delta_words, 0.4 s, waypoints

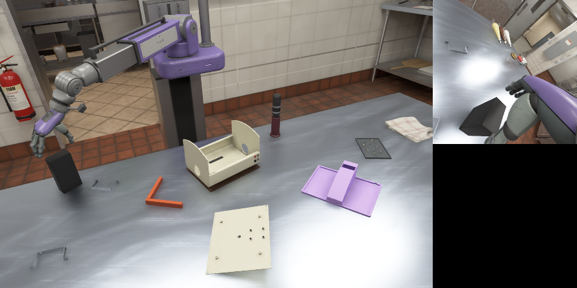R -598 528 866, -11 99 9, -64 -1 -76, 93, tips 15 -10 122, 21 104 119, 4 105 123, -12 105 119, -28 102 98. Base. Camera 711, -3 53 84, 100 6 0

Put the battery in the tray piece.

R right 20 down 10 near 15 tipaway 18 tipleft 21i500499501m500501500r500500500l500500500
